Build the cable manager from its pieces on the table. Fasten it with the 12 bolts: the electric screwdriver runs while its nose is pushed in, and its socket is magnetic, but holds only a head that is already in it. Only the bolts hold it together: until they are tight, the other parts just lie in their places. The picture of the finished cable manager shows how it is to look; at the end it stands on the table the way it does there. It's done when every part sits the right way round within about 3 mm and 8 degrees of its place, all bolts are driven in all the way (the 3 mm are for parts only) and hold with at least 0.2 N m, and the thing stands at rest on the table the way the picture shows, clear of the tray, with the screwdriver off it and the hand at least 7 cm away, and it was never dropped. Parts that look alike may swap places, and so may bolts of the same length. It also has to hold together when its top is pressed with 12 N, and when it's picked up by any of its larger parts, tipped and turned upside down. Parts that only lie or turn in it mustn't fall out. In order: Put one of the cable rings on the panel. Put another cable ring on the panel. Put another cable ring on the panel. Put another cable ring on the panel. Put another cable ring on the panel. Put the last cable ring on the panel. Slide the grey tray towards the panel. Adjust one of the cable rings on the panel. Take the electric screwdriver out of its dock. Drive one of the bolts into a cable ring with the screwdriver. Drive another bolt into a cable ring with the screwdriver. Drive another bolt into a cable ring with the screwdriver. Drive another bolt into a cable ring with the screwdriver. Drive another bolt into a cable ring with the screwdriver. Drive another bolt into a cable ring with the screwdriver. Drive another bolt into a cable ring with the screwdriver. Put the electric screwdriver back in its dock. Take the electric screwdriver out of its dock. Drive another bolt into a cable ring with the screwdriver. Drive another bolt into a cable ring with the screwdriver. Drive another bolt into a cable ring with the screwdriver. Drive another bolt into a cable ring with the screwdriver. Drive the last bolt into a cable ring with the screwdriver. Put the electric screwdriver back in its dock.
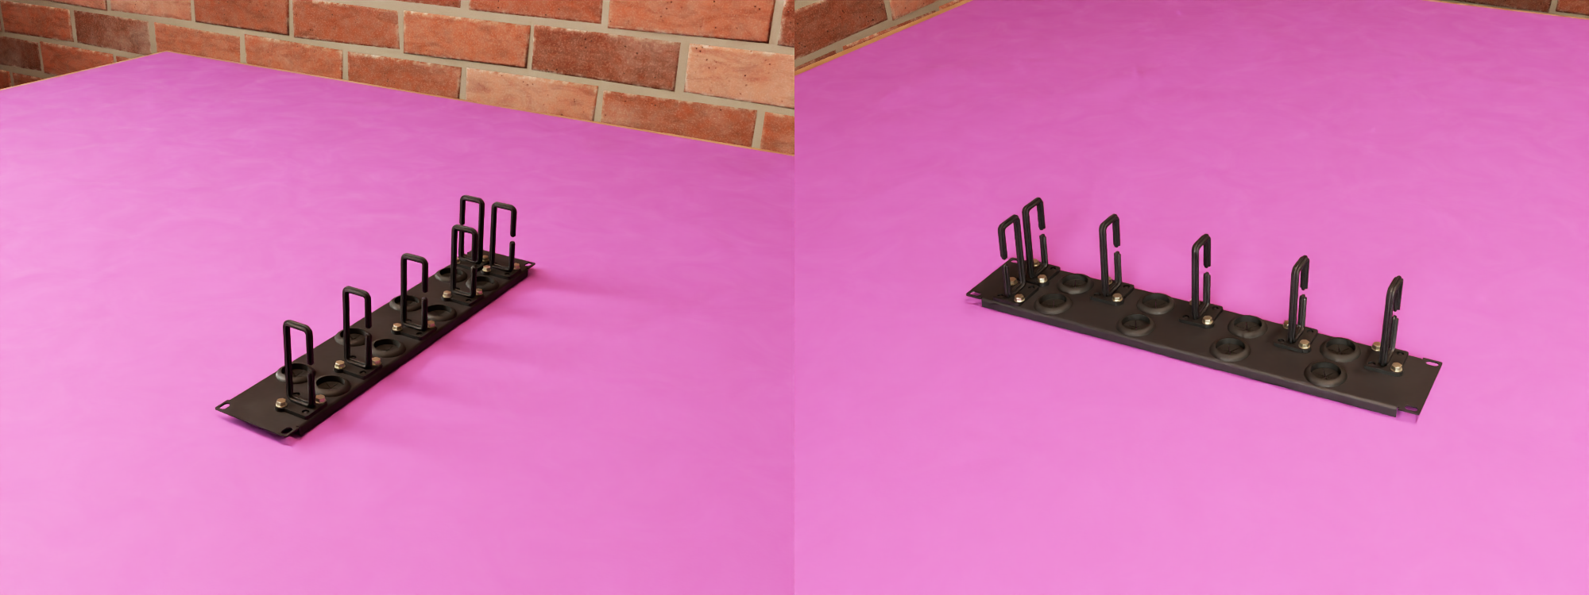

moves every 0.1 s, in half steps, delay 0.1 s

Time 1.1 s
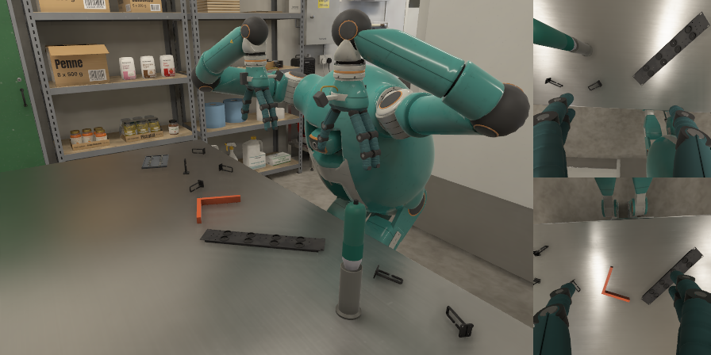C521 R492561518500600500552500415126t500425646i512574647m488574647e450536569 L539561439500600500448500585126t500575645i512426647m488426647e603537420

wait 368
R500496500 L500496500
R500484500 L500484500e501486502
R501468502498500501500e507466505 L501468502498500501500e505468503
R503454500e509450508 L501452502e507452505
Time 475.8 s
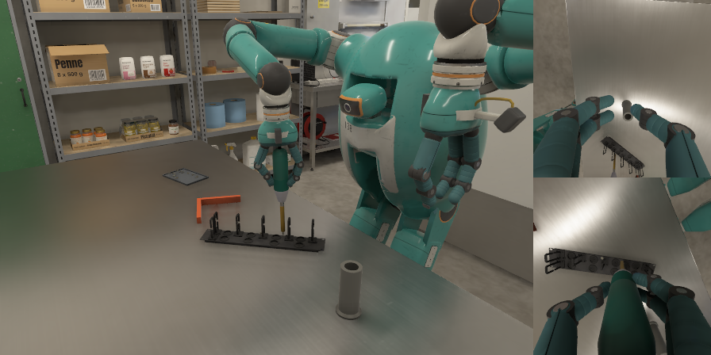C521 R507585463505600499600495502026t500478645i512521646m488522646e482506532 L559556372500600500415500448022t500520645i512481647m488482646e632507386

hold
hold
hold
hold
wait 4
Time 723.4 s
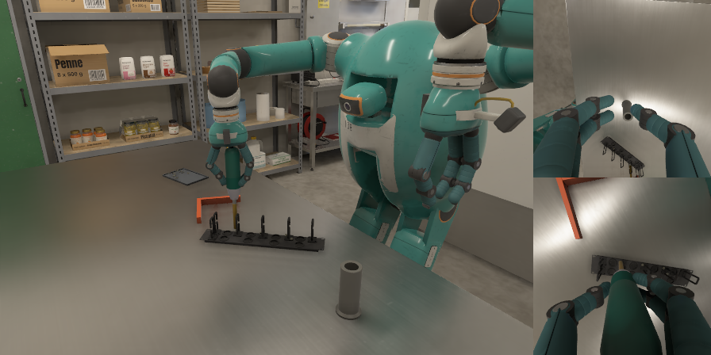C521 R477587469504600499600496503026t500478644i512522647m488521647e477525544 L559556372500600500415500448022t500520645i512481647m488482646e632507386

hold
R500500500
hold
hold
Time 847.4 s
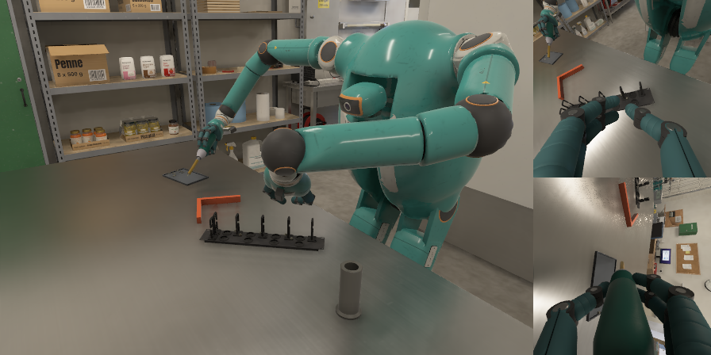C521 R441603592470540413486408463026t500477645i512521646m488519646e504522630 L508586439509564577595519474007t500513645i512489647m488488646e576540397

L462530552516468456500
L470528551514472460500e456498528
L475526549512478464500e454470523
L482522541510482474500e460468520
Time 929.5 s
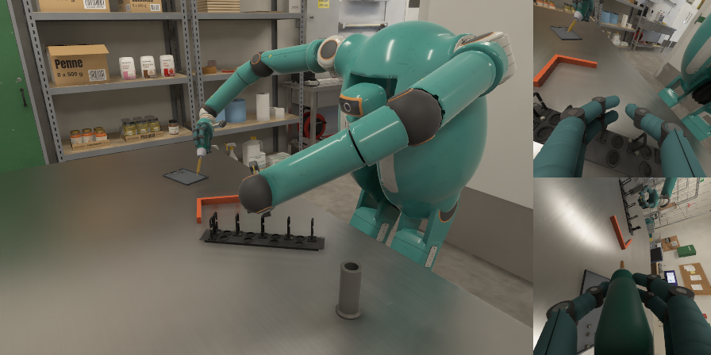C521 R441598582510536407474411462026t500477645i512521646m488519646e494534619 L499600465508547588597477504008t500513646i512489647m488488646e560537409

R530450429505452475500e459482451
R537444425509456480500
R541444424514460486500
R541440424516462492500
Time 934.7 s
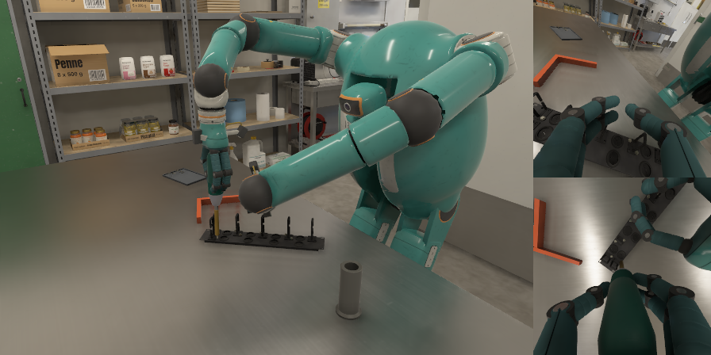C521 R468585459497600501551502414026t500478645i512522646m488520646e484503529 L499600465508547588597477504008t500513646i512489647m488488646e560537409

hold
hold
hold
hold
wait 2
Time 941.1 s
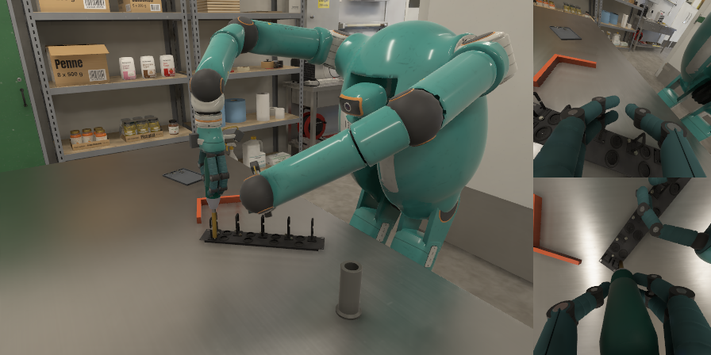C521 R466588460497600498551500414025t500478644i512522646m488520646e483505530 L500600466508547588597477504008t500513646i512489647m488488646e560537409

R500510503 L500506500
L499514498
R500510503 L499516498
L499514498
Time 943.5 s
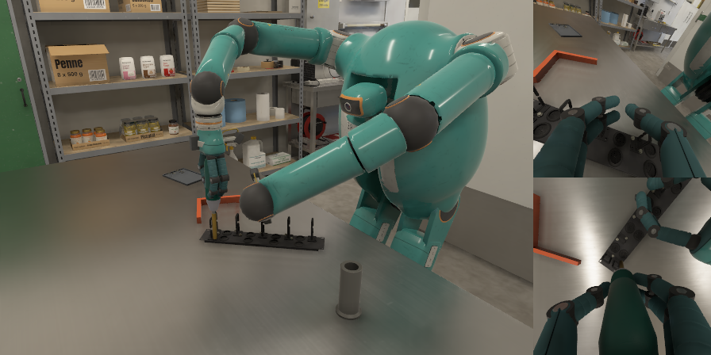C521 R466589461497600498551500414025t500478644i512522646m488520646e483506530 L499604465507547588597478504007t500513646i512489647m488490646e559540410

hold
R498510501 Lm500489503
hold
hold
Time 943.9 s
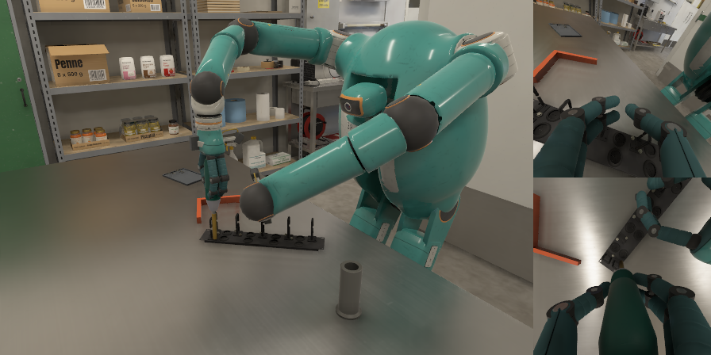C521 R466589460497600498551500414025t500478644i512522646m488520646e483506530 L499604465508547588597478504007t500513646i512489647m488490646e560540410

Lm500489503
R500510503 Lm500488503
hold
hold
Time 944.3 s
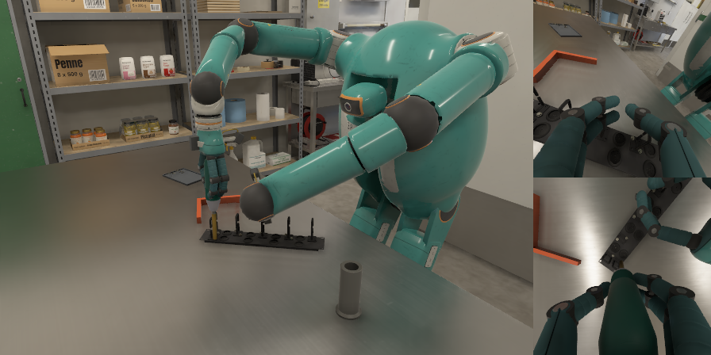C521 R466589461497600498551500414025t500478644i512522646m488520646e483506531 L499604465508547588597477504007t500513646i512489647m488489646e560540410

Lm500488503
hold
Lm500487503
hold
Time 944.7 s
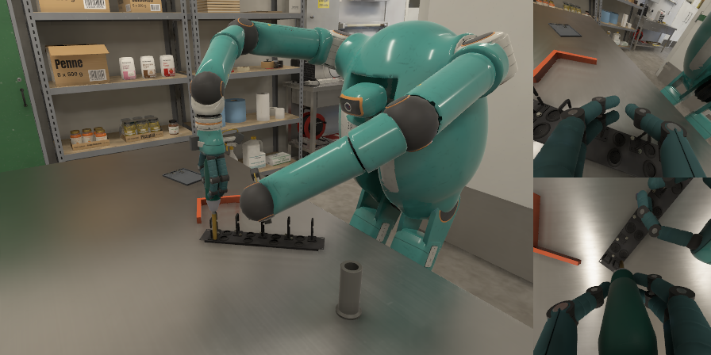C521 R466589461497600498552500414026t500478644i512522646m488520646e483506531 L499604465508547588597477504007t500513646i512489647m488489646e560540410

hold
hold
hold
hold
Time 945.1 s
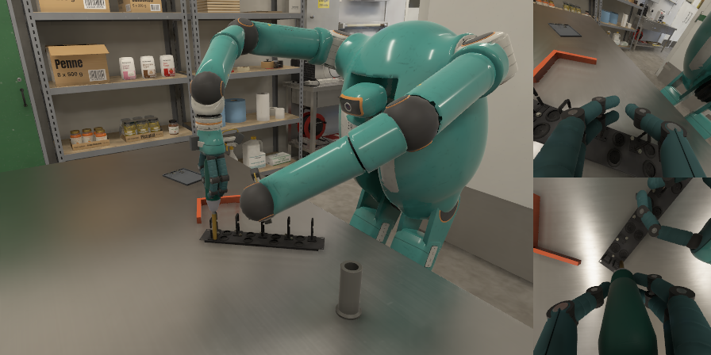C521 R466589461497600498551500414026t500478644i512522646m488520646e483506531 L499604466508547588597477503007t500513646i512489647m488489646e560540410

Lm500487504
R498508501
R498506501 Lm500486504
R500500500
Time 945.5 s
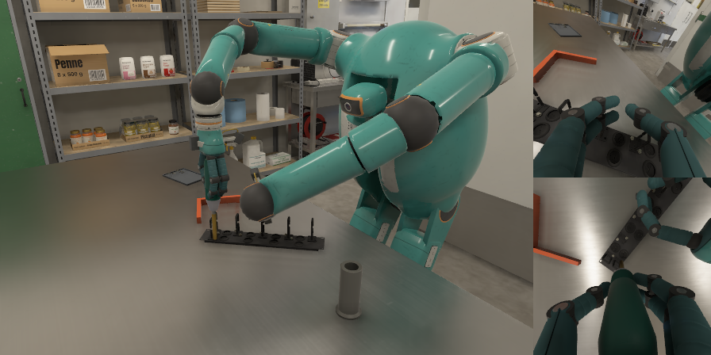C521 R466589461497600498551500414026t500478644i512522646m488520646e483506531 L499604465508547588597477503007t500513646i512489647m488489646e560540410

R500492500
R503482500
R504468499m500481492
R503446497
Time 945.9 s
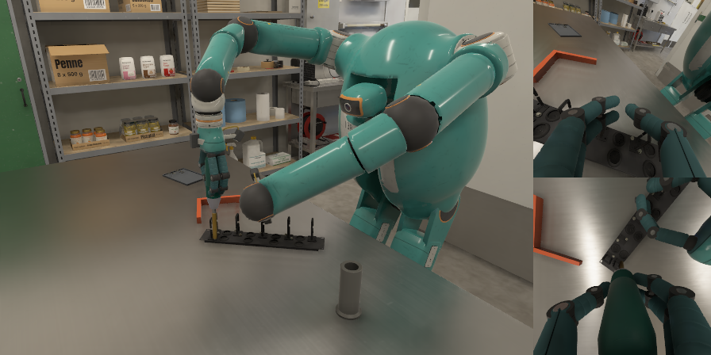C521 R466587461498600499551500414026t500478645i512522646m488520646e483505531 L499604465508547588597477503007t500513646i512489647m488489646e560540410

R504438499 L500506500
R504444499 L500498500
R504460499 L498488501m500486504
R503480500i500477492m500481492 L497480503m500492502
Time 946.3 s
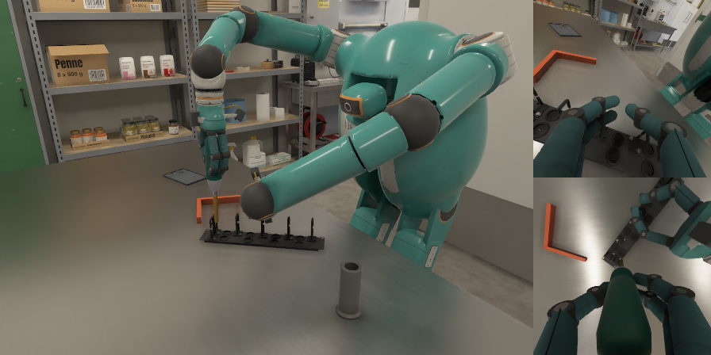C521 R467574460497600499551500414016t500484643i512522646m488510643e484498533 L499603465508547588597477504012t500513646i512489647m488480649e560539409

Rt500523489i500475491m500489496 L500480503m500502499
Rt500522490i500473490 L500488500m500510497
Rm500488495 Lm500510497
Ri500471489
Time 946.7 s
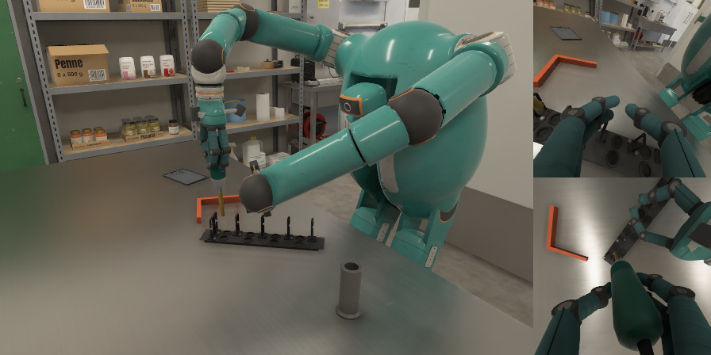C521 R467573460497600499551500414015t500485643i512524647m488510644e484497533 L499600466508547588597477504009t500513646i512489647m488485647e560537409

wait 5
Ri500472488
hold
hold
hold
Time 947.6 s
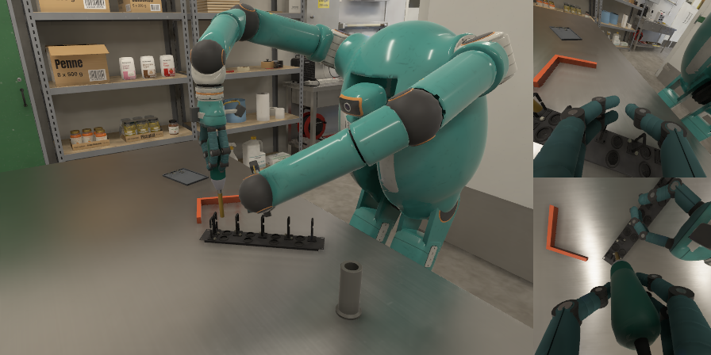C521 R467573460497600499551500414015t500485643i512523647m488510644e484497532 L499600466508547588597477504008t500513646i512489647m488488647e560537409

hold
Rm500489495
Rt500521490
hold
hold
hold
Ri500471488
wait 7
Ri500471487
hold
hold
Rt500521490
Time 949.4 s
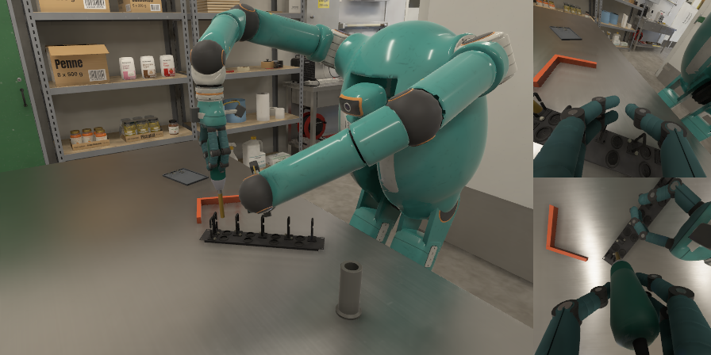C521 R467573460497600499551500414015t500484643i512523647m488510644e484497532 L499600466508547588597477504008t500513646i512489647m488488647e560537409

Rm500490496
hold
hold
hold
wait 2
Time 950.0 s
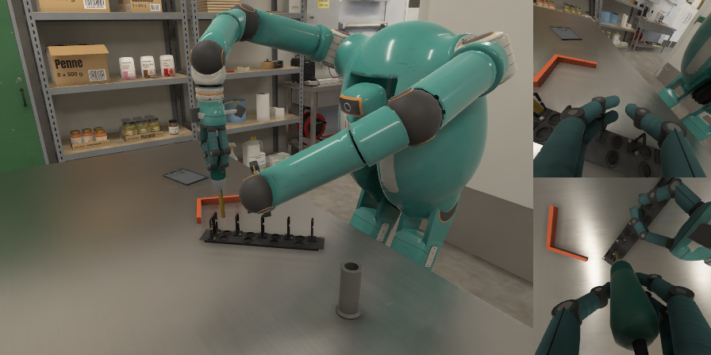C521 R467573460497600499551500414015t500484644i512523647m488510644e484497532 L499600466508547588597477504008t500513646i512489647m488488647e560537409

hold
hold
hold
hold
hold
hold
hold
hold
hold
Ri500471487
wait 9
Rt500520491
hold
Ri500471486
Rt500521490m500491496
Ri500471487
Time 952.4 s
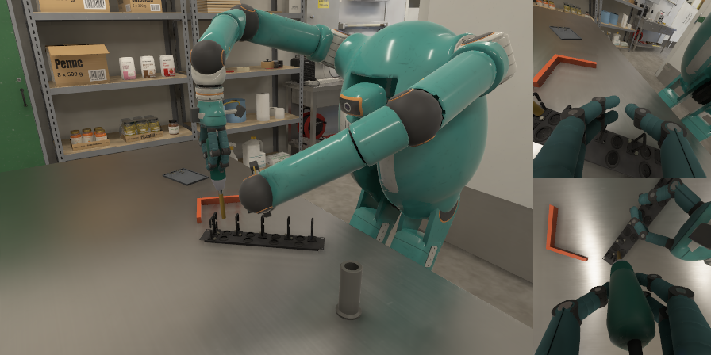C521 R467573460497600499551500414015t500484644i512522647m488509644e484497532 L499600466508547588597477504008t500513646i512489647m488488647e560537409

Ri500472487
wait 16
Rm500492497
hold
hold
hold
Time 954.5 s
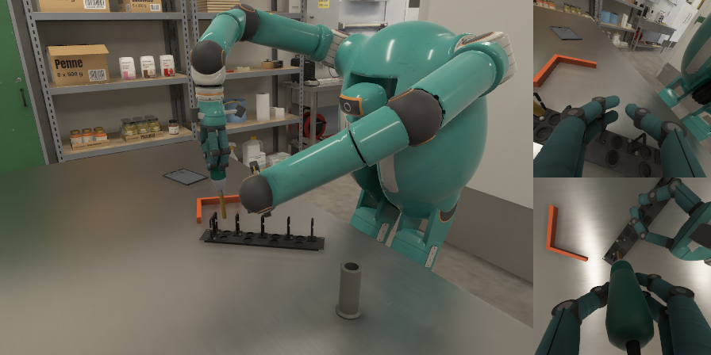C521 R467573460497600499551500414015t500484644i512522646m488509644e484497532 L499600466508547588597477504008t500513646i512489647m488488647e560537409

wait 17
Lt500501500i500499500
L501496494
L499490486t500503500i500496500m500497500
L496480473i500497500
L497472461498500501500t500504500i500495500m500495500
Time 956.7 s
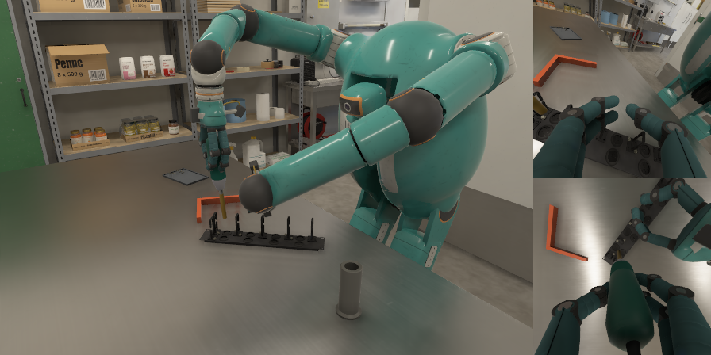C521 R467573460497600499551500414015t500483644i512522646m488509644e484497532 L499599464508547588597477504011t500515646i512487647m488487646e560536408

L501468450497504505500t500510500i500490500m500490500
Rm500493497 L509466441493508511500t500505500i500495500m500496500
L526466437488512520500t500511500i500489500m500490500
L542464432483518530500t500504500i500496500m500496500
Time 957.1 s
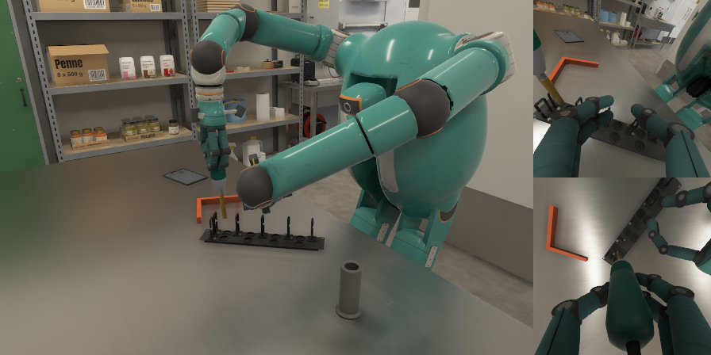C521 R467573460497600499551500414015t500484644i512522646m488509644e484497532 L499593454508550586598481502025t500522646i512479647m488480647e562532405

Ri500471487 L554462430478524536500t500511500i500489500m500488500
L555462429475528536500t500513500i500487500m500486500
L557460427475530536500
L557460425475532536500
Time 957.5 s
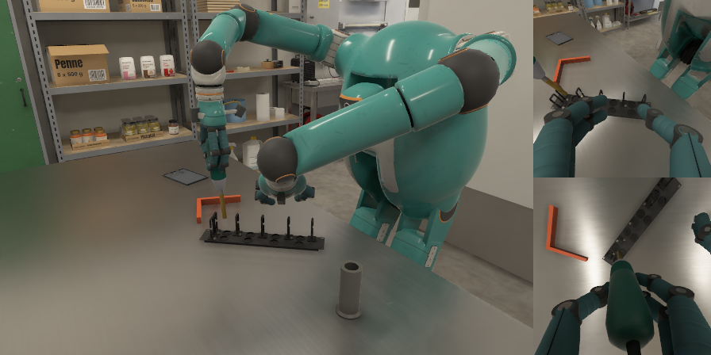C521 R468573460497600499551500414015t500484644i512522646m488509644e484497532 L510585439507564576599505487046t500532646i512469647m488469647e575519395

L558462426475534533500
L558466429474536532500
L558468432474536529500
L556468430475538526500
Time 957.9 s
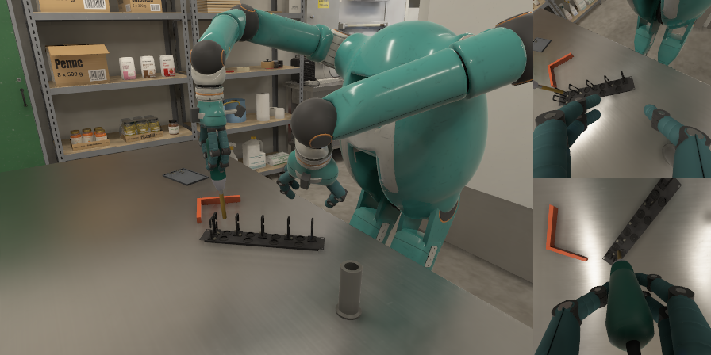C521 R467573460497600499551500414015t500484644i512522646m488509644e484497532 L524577421505580559586526457059t500539646i512463647m488462647e594506388

L558464429473540524500e565458493
L561462426472540523500
Rt500522489 L561462429472540520500
L561464432474542519500
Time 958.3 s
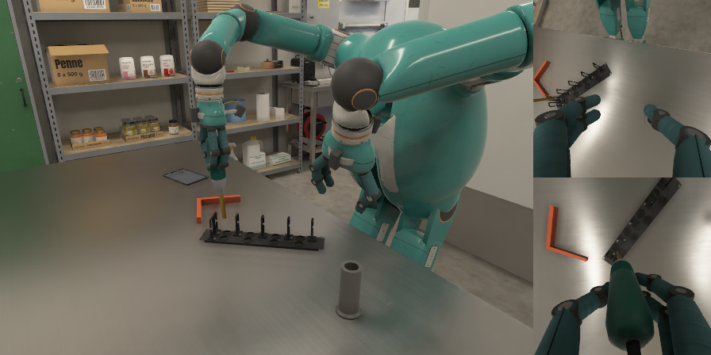C521 R467573460497600499551500414015t500484644i512522646m488509644e484497532 L536570405504591541564529429060t500539646i512463647m488462647e609499387

L559464430474544516500
L559464430473544514500
L559464430472544513500
L556464430472544510500
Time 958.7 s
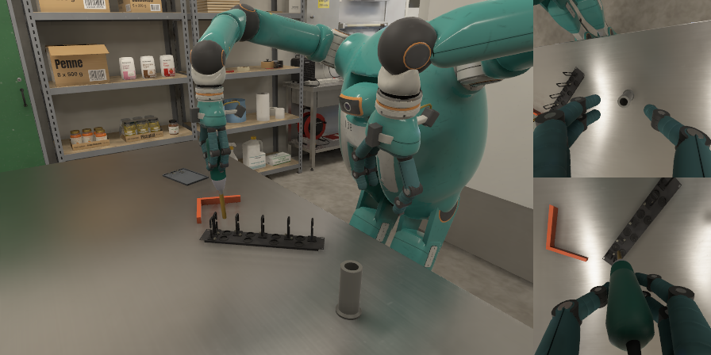C521 R467573460497600499551500414015t500484644i512522646m488509644e484497532 L548563391502597523538521410060t500539646i512463647m488462647e620496387

L549468437474540506500
L536474447480534504500
L526484463486524501500
L518490478490514500500
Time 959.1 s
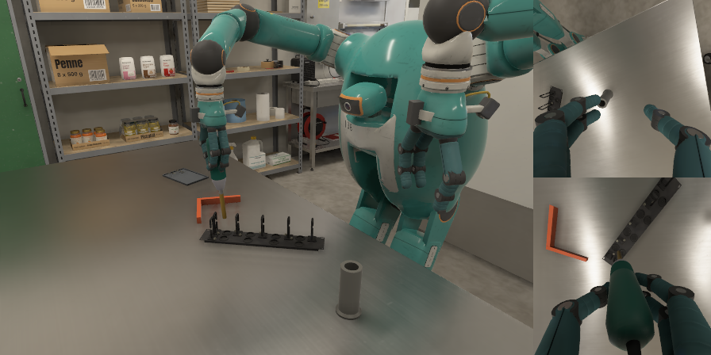C521 R467573460497600499551500414015t500484644i512522646m488509644e484497532 L558556377500600505509505401060t500539646i512463647m488462647e631494389

L508496491494508499500
hold
L500500500500500500500
hold
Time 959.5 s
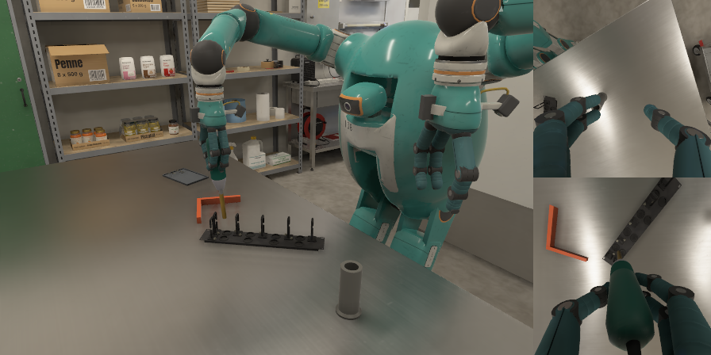C521 R467573460497600499551500414015t500484644i512522646m488509644e484497532 L560555374500600500502500400060t500539646i512463647m488462647e633494389

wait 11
R500494500
R501490502
R501484502
R500482500
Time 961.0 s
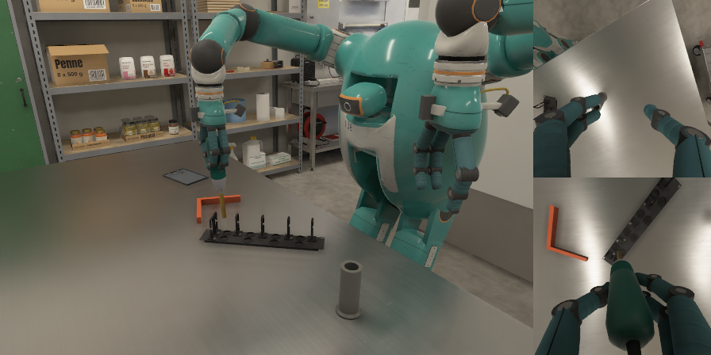C521 R467572460497600499551500414015t500484644i512522646m488509644e484497533 L560555374500600500502500400060t500539646i512463647m488462647e633494389

R500482500
R502482499
R502484499i500471486
hold
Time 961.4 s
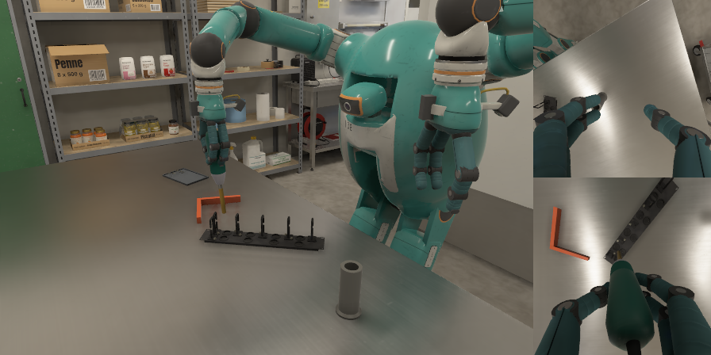C521 R468569460497600499551500414015t500484644i512522646m488509644e484495533 L560555374500600500502500400060t500539646i512463647m488462647e633494389

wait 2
R500496500
hold
B502504500
B505511500
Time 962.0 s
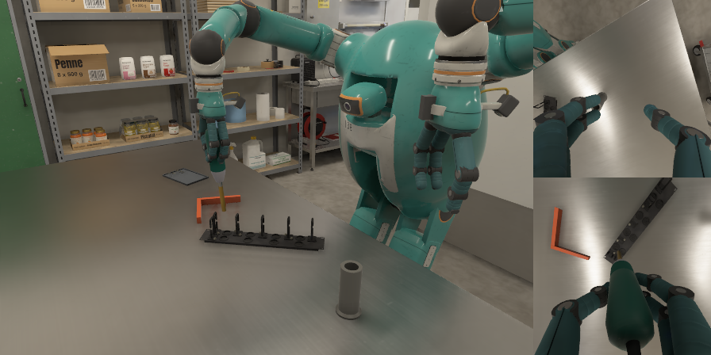C521 R467568460497600499551500414015t500484644i512522646m488509644e484495533 L560555374500600500502500400060t500539646i512463647m488462647e633494389

B508519500
R502500493 B510525500
B512530500
B514532500
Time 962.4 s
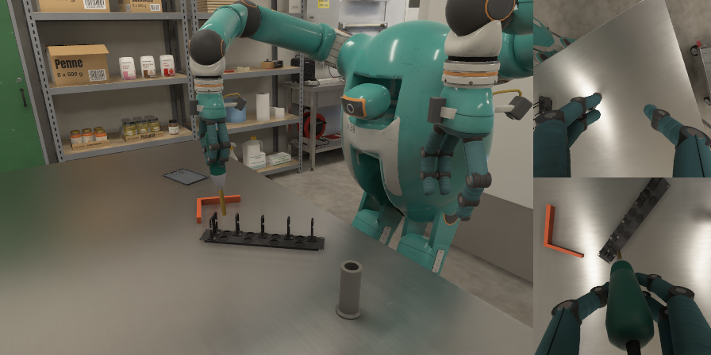C521 R469568453497600499551500414015t500484644i512522646m488509644e485495525 L561555367500600500502500400060t500539646i512463647m488462647e634494382

B514532500
B513530500
B511527499
B508521499
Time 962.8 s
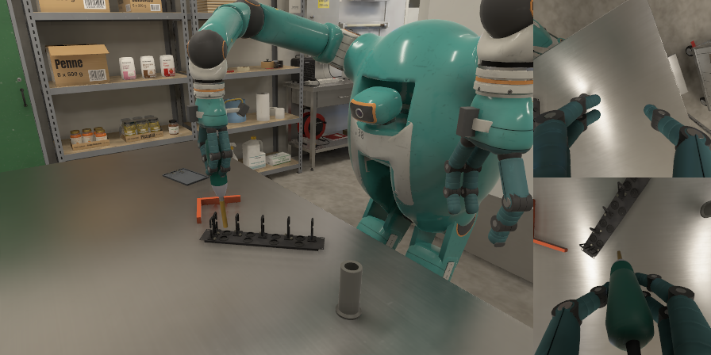C521 R471568438497600499551500414015t500484644i512522646m488509644e488495510 L564555352500600500502500400060t500539646i512463647m488462647e637494367

B505514500
hold
hold
Rm500494497
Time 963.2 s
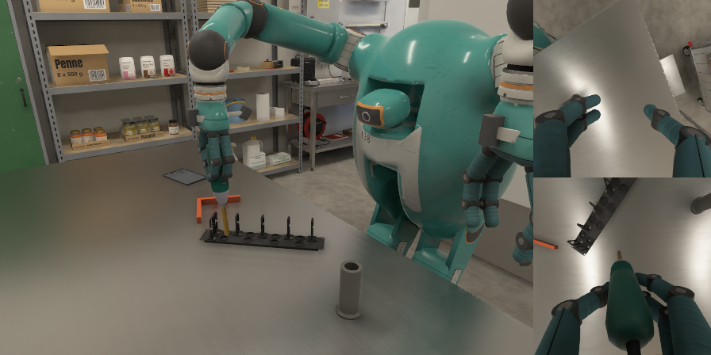C521 R472568430497600499551501414015t500484644i512522646m488509644e489495503 L565555344500600500502500400060t500539646i512463647m488462647e638494360

hold
hold
hold
hold
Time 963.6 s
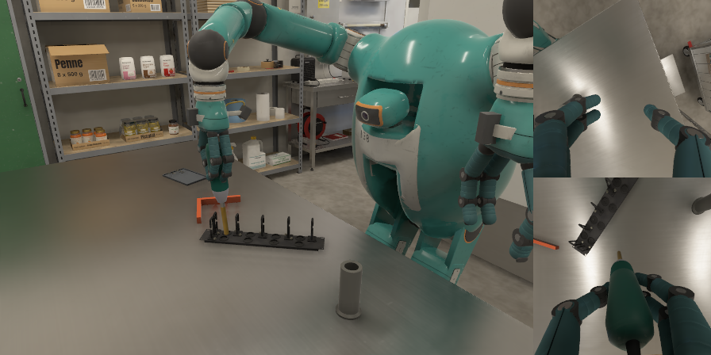C521 R472568432497600499551500414015t500484644i512522646m488509644e489495504 L565555345500600500502500400060t500539646i512463647m488462647e638494361

hold
hold
hold
hold
hold
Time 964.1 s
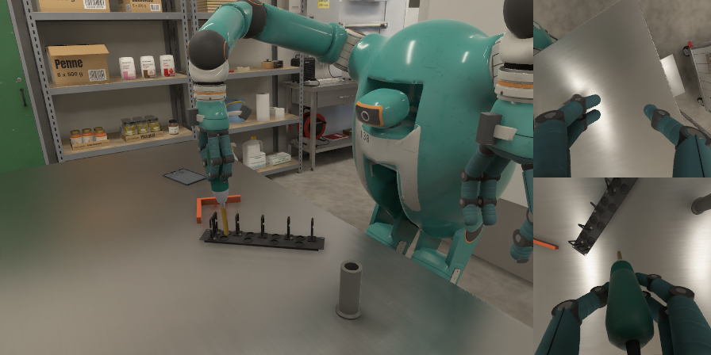C521 R472568431497600499551500414015t500484644i512522646m488509644e489495504 L565555345500600500502500400060t500539646i512463647m488462647e638494361

hold
hold
hold
Rm500494498
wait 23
R503498497
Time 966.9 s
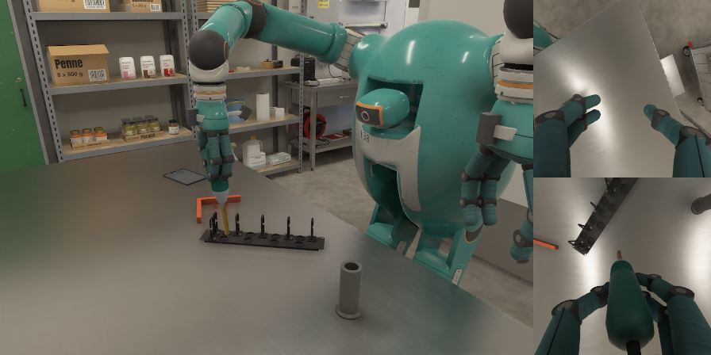C521 R472568431497600499551500414015t500484644i512522646m488509644e489495504 L565555345500600500502500400060t500539646i512463647m488462647e638494360

R512496493500498500500
R523492484
R540486473497494500500
R553482461497492500500
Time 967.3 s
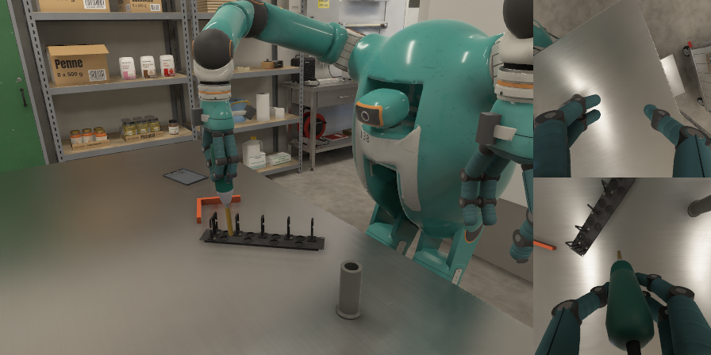C521 R475568429497600498552500415015t500484644i512522646m488509644e490495503 L565555345500600500502500400060t500539646i512463647m488462647e638494360

R564478452497490500500
R571476444496488498500
R571474439494488499500
R572474436494488499500
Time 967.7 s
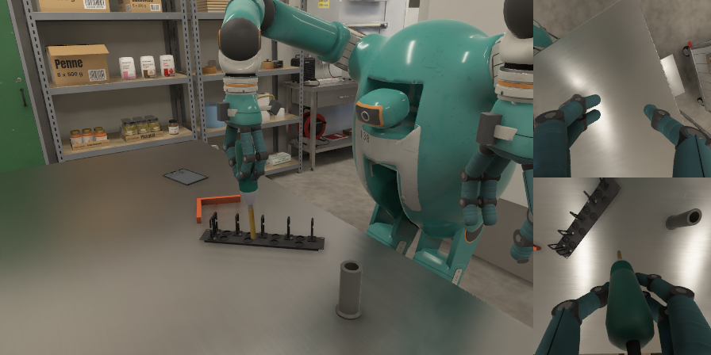C521 R489563418498600495559497419015t500484644i512522646m488509644e494493496 L565555345500600500502500400060t500539646i512463647m488462647e638494360

R567476434496486498500
R562478434496486498500
R560476435496486501500
R563472435496484501500
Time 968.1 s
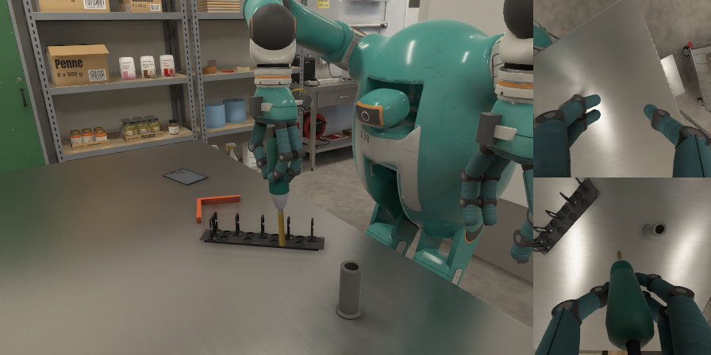C521 R503559404499600492567495426015t500484644i512522646m488509644e503493484 L565555345500600500502500400060t500539646i512463647m488462647e638494360

R567472440496482501500
R572474446496482501500
R570474456496480501500
R570478468496476501500
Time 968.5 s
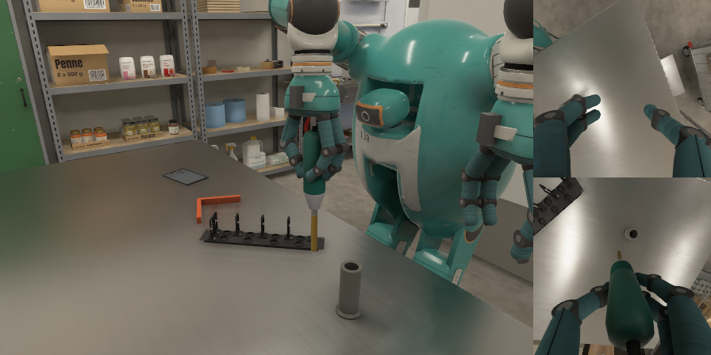C521 R518553391499599489576494436014t500484644i512522646m488509644e515493473 L565555345500600500502500400060t500539646i512463647m488462647e638494360

R567488494496476501500
R561502514497478503500
R542512525497484503500
R528516524498490501500
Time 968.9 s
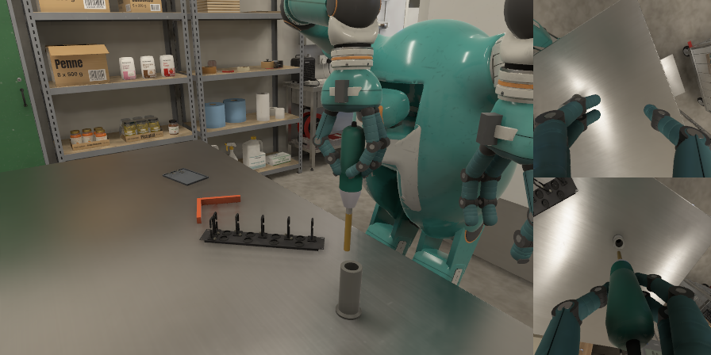C521 R532552390500599487586493450014t500484644i512522646m488508644e519491471 L565555345500600500502500400060t500539646i512463647m488462647e638494360

R510516515500494500500
R504512507
hold
hold
